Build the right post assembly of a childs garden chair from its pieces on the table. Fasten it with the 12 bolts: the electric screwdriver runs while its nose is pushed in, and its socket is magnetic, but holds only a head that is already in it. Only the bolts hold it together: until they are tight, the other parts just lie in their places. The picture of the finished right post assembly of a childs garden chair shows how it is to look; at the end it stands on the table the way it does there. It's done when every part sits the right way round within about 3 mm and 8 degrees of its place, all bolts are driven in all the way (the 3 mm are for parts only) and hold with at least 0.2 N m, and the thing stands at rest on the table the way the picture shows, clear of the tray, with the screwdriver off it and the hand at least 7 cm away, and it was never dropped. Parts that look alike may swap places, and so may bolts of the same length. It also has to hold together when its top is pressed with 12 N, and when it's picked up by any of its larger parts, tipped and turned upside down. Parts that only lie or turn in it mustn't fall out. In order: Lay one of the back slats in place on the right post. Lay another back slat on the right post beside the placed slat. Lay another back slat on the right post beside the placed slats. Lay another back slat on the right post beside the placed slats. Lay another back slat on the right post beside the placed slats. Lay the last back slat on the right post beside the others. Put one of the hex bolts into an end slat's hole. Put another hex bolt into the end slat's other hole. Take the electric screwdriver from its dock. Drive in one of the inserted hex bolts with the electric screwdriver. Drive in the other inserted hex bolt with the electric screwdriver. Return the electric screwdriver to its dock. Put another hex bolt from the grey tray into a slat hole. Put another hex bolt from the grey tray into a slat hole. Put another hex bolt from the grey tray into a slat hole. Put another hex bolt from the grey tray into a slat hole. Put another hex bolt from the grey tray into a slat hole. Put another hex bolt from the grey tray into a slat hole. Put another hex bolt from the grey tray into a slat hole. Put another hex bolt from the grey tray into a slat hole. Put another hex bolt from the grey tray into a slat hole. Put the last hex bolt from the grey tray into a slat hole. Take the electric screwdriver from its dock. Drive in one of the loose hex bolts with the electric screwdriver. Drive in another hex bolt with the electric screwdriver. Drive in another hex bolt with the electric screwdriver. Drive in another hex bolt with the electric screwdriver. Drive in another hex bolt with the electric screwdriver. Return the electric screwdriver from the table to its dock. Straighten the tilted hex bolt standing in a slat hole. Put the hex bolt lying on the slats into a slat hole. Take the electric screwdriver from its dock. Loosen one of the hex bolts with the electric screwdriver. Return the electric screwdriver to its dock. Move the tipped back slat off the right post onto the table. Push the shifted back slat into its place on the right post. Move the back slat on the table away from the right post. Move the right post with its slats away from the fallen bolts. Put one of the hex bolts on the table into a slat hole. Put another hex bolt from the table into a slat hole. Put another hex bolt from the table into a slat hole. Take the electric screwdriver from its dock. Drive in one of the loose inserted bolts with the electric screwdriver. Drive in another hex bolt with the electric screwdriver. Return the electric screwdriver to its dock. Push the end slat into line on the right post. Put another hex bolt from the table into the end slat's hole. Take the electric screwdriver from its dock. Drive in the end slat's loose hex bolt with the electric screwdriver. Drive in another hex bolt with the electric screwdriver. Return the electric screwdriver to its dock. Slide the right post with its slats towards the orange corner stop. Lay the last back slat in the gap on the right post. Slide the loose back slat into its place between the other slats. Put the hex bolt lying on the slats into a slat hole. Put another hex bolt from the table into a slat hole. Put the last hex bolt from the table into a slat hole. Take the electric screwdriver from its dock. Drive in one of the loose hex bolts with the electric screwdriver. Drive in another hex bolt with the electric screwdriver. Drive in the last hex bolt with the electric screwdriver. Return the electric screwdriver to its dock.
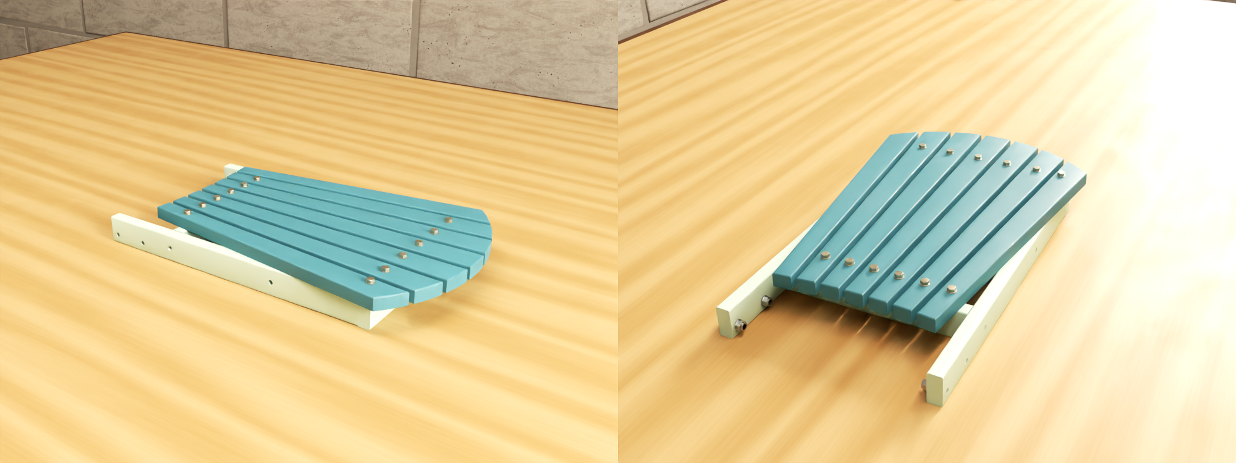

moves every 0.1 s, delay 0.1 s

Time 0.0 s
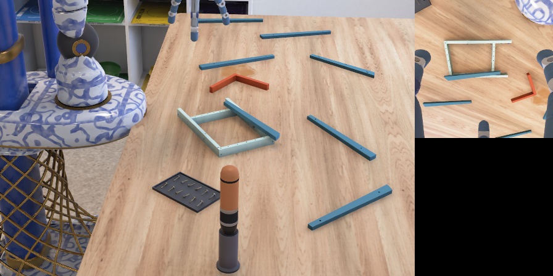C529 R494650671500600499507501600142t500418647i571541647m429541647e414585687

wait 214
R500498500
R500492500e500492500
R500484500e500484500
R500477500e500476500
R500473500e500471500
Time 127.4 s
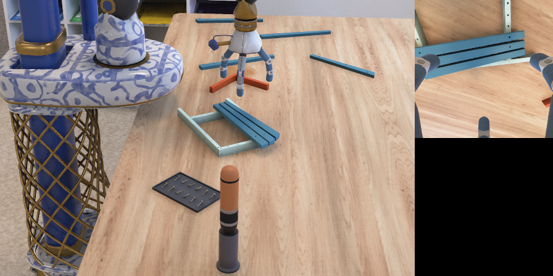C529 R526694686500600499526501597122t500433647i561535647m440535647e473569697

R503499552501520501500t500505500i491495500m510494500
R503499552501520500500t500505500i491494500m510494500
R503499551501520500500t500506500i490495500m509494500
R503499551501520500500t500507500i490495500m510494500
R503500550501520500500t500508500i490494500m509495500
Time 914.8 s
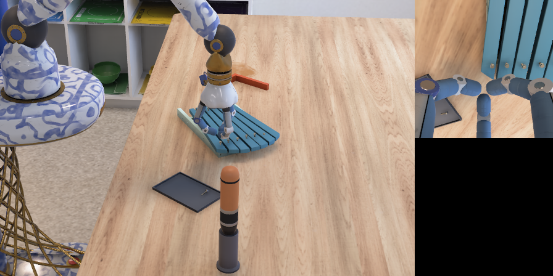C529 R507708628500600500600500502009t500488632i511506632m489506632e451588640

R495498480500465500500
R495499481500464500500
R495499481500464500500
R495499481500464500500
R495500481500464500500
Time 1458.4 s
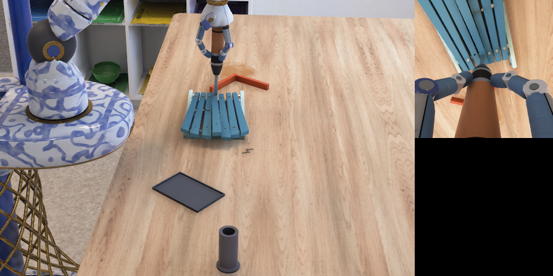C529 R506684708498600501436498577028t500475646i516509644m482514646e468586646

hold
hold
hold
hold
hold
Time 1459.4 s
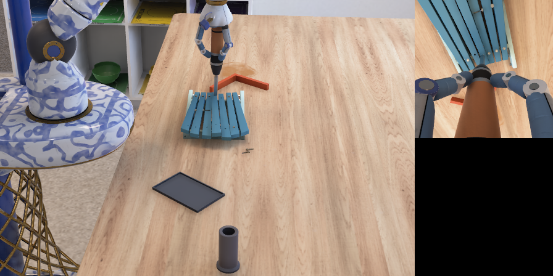C529 R506685708499600501436499577028t500475646i516509644m482514646e468586647

hold
R498518501499499501500
R498518501498499500500
hold
hold
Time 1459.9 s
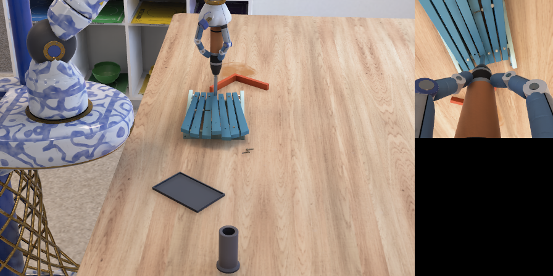C529 R505685709501600499436502576028t500475646i516509644m482514646e467585648

hold
hold
hold
hold
hold
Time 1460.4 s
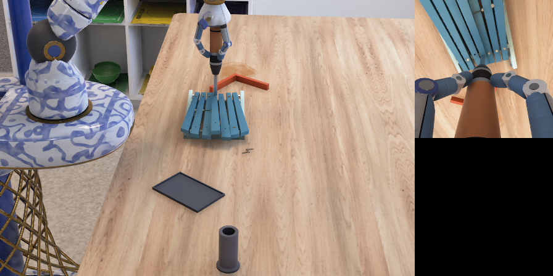C529 R505685709501600499436501576028t500475646i516509644m482514646e467585648

R500517500
hold
hold
hold
hold
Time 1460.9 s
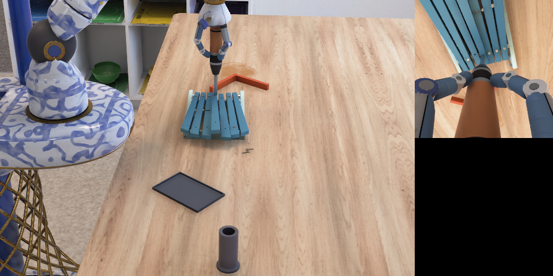C529 R505685709501600499436501576028t500475646i516509644m482514646e467586648

hold
hold
hold
hold
hold
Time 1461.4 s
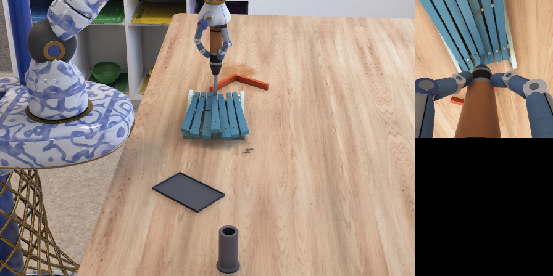C529 R505685709501600499435501576028t500475646i516509644m482514646e467586648

hold
hold
hold
hold
hold
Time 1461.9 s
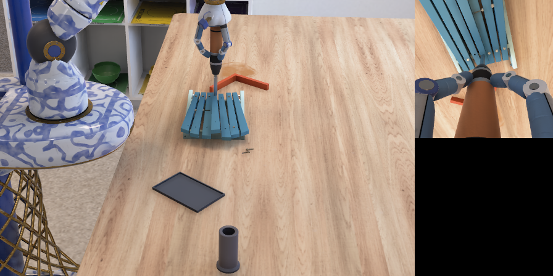C529 R505685709501600499436501576028t500475646i516509644m482514646e467586648

hold
hold
hold
hold
hold
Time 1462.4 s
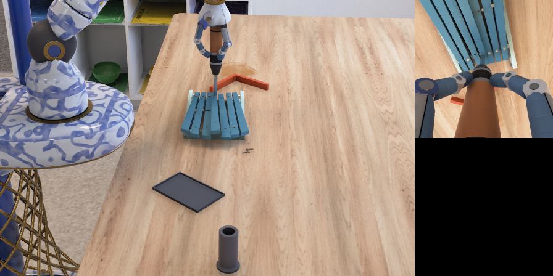C529 R505685709501600499436501576028t500475646i516508644m482514646e467586648

hold
hold
hold
hold
hold
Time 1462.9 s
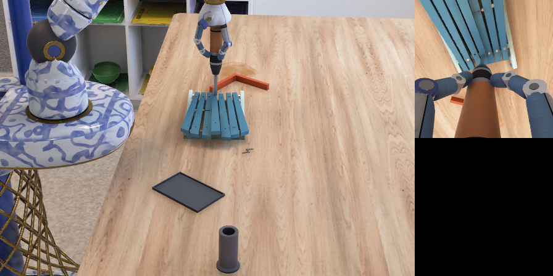C529 R505685709501600499436501576028t500475646i516509644m482514646e467586648

hold
hold
hold
hold
hold
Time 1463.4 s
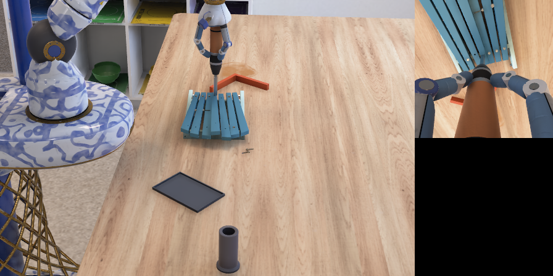C529 R505685709501600499436501576028t500475646i516508644m482514646e467586648

hold
hold
hold
hold
hold
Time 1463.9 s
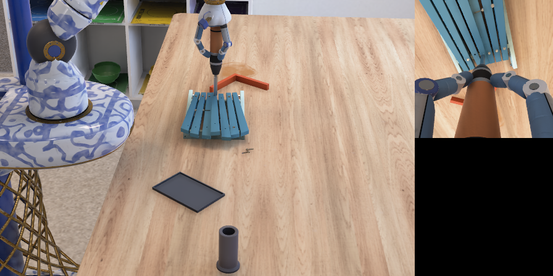C529 R505685709501600499436501576028t500475646i516509644m482514646e467586648

hold
hold
hold
hold
hold
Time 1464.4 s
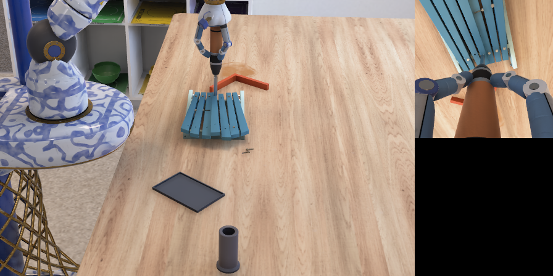C529 R505685709501600499436501576028t500475646i516508644m482515646e467586648

hold
hold
hold
hold
hold
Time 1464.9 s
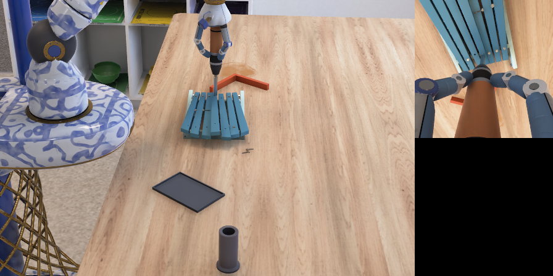C529 R505685709501600499436501576028t500475646i516508644m482515646e467586648

R499517500
R499518500
R498518501
R498518501498500500500
R498518501
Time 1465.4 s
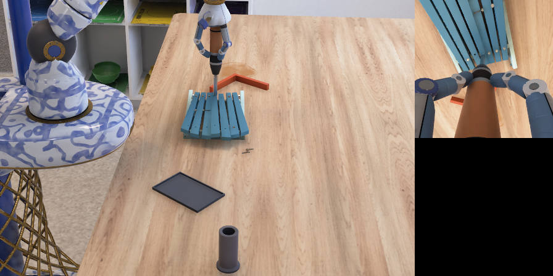C529 R505685709501600499436501576028t500475646i516508644m482514646e467586648

R498517501
R498518501499500500500
R498518501498500500500
R498518501498500500500
R498517501
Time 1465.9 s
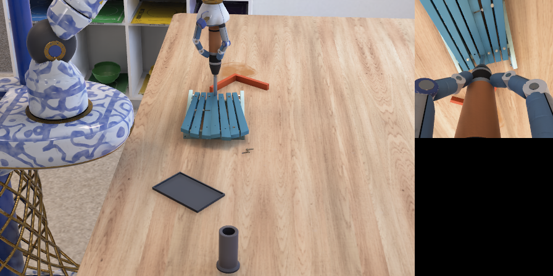C529 R504685709503600497436504576028t500475646i516508644m482514646e466585649

hold
R499518500
R499518499499500501500
hold
R499517499
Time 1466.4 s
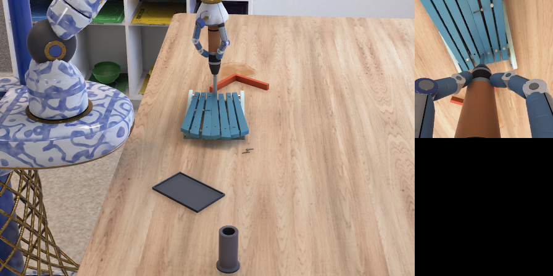C529 R504685710503600496436505577028t500475646i516508644m482514646e466585650

hold
hold
R499518500
hold
hold
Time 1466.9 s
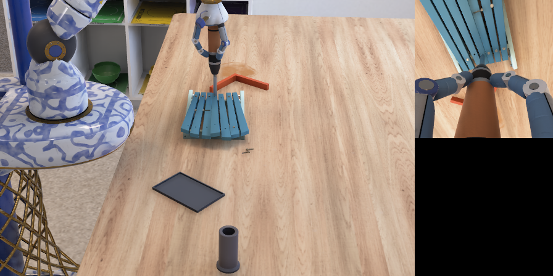C529 R504685710503600496436505577028t500475646i516508644m483514646e466585650

hold
hold
R499518499
Re500504507
hold
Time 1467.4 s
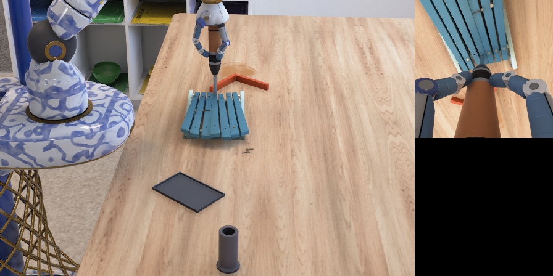C529 R504685710503600497436505577028t500475646i516508644m482514646e465585650

hold
hold
hold
hold
hold
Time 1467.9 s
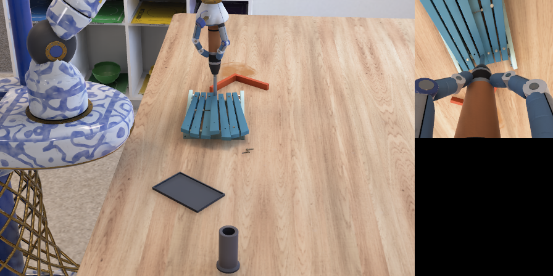C529 R504685710503600496436505577028t500475646i516508644m483515646e465585651

hold
hold
hold
hold
hold
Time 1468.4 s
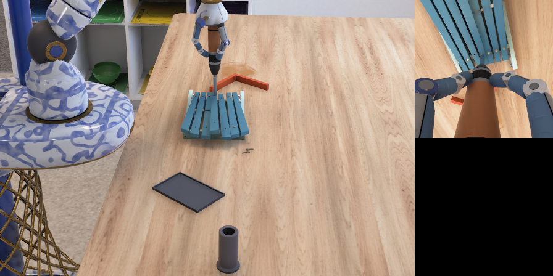C529 R504685710503600496436505577028t500475646i516508644m483515646e465585651

hold
hold
hold
Ri477488485
hold
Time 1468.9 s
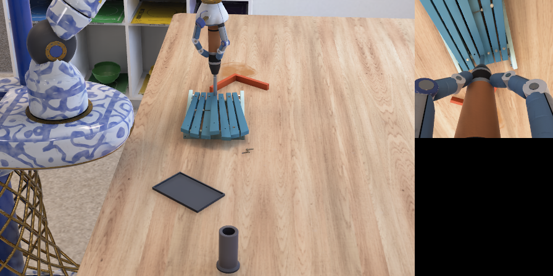C529 R504685710503600496436505577028t500475646i516508644m483515646e465585651

hold
hold
hold
hold
hold
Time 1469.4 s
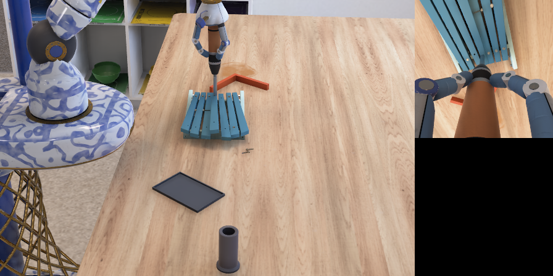C529 R504685710503600496436505577028t500475646i516508644m483515646e465585651

hold
hold
hold
hold
hold
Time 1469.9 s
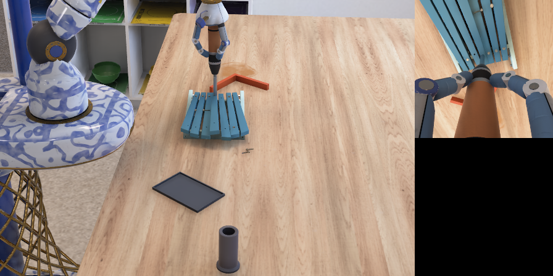C529 R504685710503600496436505577028t500475646i516508644m483515646e465585651

hold
hold
hold
hold
hold
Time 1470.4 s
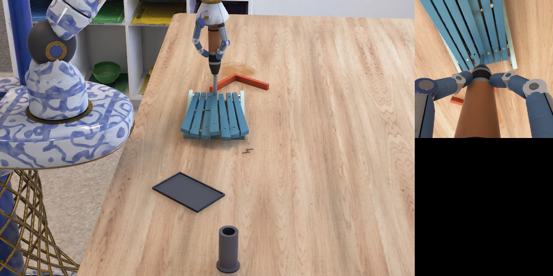C529 R504685710503600496436505577028t500475646i516508644m483515646e465585651

hold
hold
hold
hold
hold
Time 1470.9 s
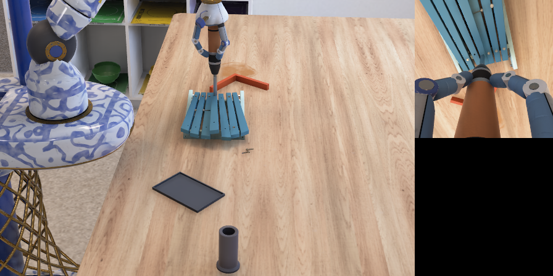C529 R504685710503600496436505577028t500475646i516508644m483515646e465585651

hold
R499518500499500500500
hold
R498517500
R499517500498500500500
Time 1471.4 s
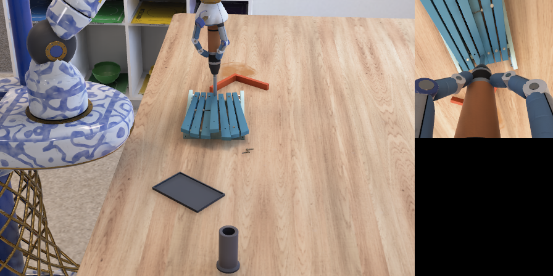C529 R504685710504600496436506577028t500475646i516508644m483515645e464585651

R499518501
hold
R498518500499500500500
hold
R498517500498500500500
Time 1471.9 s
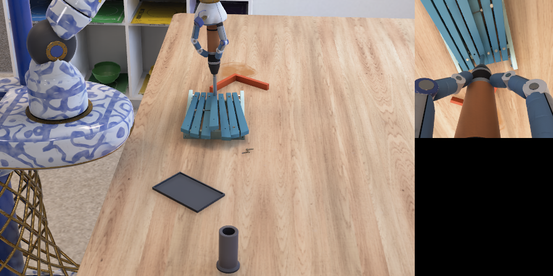C529 R503685710505600494436508577028t500475646i516508644m483515645e464585652

R499518500498500500500
R499518500
hold
R499517499
hold
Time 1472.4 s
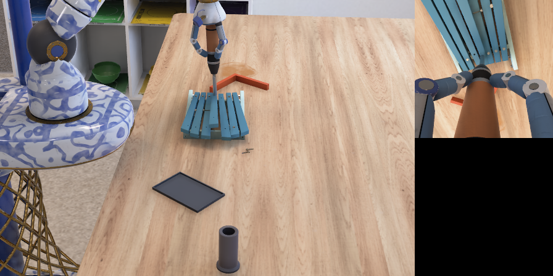C529 R503685711506600493436509576028t500475646i516508644m484516645e463585653

R499518499
hold
hold
hold
hold
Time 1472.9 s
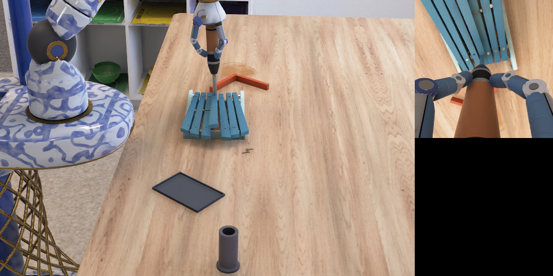C529 R503685711506600493436509576028t500475646i516508644m484516645e463585653

R501517498
hold
hold
hold
hold
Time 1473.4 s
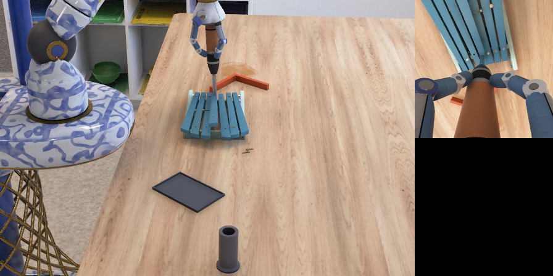C529 R503685711506600493436510576028t500475646i516508644m484516645e463585653

hold
hold
hold
hold
hold
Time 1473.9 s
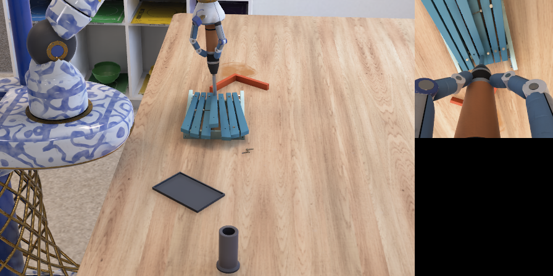C529 R503685711506599492436510576027t500475646i516508644m484516645e463585654

hold
Rm524479483
hold
hold
hold
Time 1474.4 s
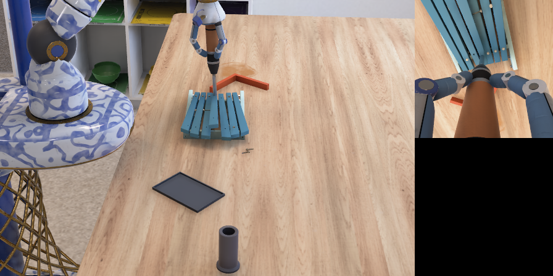C529 R503685711506600493436510576027t500475646i516508644m485516645e463585653

hold
hold
hold
hold
hold
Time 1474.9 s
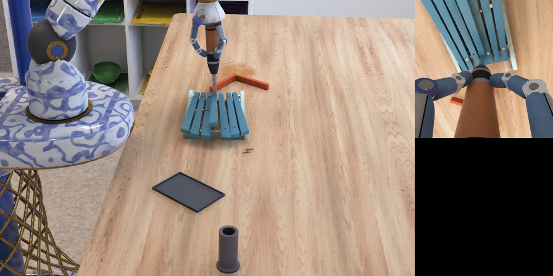C529 R503685711506600493436510576027t500475646i516508644m485516645e463585653

hold
hold
hold
hold
hold
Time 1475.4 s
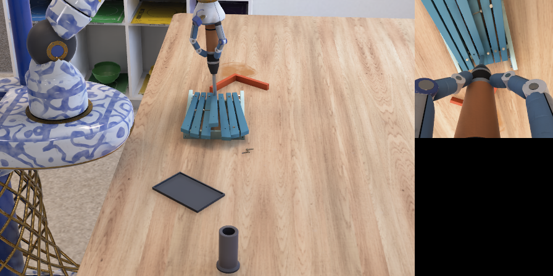C529 R503685711506600492436510576027t500475646i516508644m485516645e463585654

hold
hold
hold
hold
hold
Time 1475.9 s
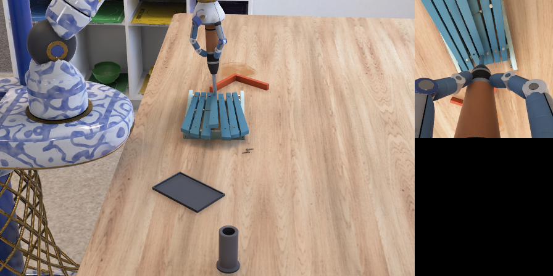C529 R503685711507599492436510576027t500475646i516508644m485516645e463585654

hold
hold
hold
hold
hold
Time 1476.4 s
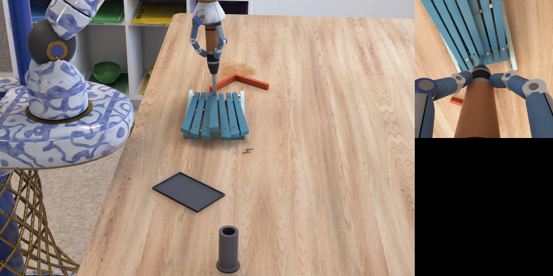C529 R503685711506600492436510576027t500475646i516508644m486516645e463585653

hold
hold
hold
hold
hold
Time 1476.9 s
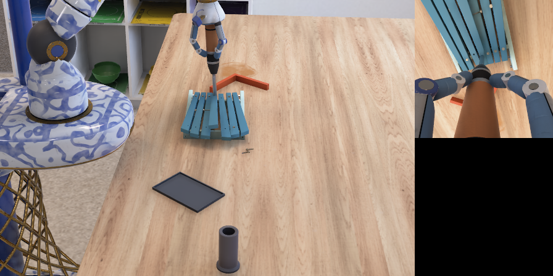C529 R503685711506600492436510576027t500475646i516508644m486517645e463585654

hold
hold
hold
hold
R500517498500500500500
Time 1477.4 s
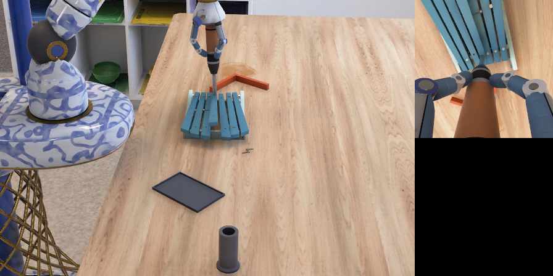C529 R503685711506600492436510576027t500475646i516508644m486517645e463585653

hold
hold
hold
hold
hold
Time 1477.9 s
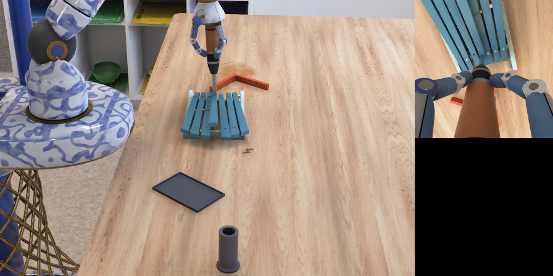C529 R503685711506600492436510576027t500475646i516508644m486517645e463585653

hold
hold
hold
hold
hold
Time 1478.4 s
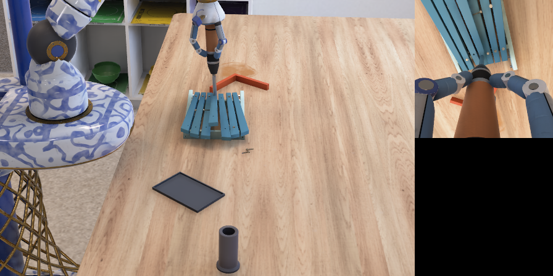C529 R503685711506600492436510576027t500475646i516508644m487517645e463585653

hold
hold
hold
hold
hold
